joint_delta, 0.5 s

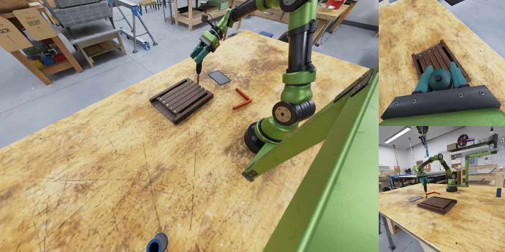R joints 21 30 -2 89 27 90 39, 483 -21 209, 25 72 -64, 94 -33 0, 41. Camera 32 450 536, 41 -40 -82, -69 -72 0

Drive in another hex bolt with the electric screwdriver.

R500505500509507489492490
